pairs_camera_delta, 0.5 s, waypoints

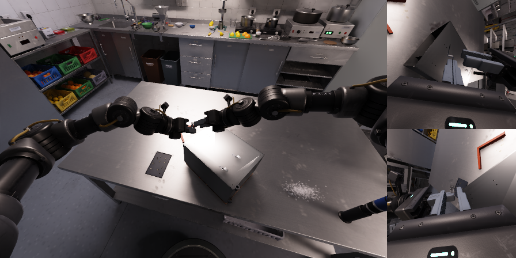R 25 -19 620, -71 17 68, 70 16 69, 26. L -4 8 630, 71 17 69, 71 -17 -69, 0. Base. Camera 1505, 0 -68 -73

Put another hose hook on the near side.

R: position x=-20 y=+6 z=+20 | L: position x=+0 y=+0 z=+0 grip=-1
